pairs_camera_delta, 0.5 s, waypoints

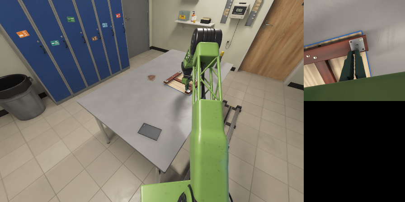R 344 -107 1194, 15 82 56, -68 50 -55, 6. Base. Head -5 42. Camera 748, 0 -74 -67

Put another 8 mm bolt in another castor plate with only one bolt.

position x=+1 y=+1 z=-3 rotation rx=-0.4 ry=+0.1 rz=+0.1 grip=-6 | head pan=+0.1 tilt=+0.1
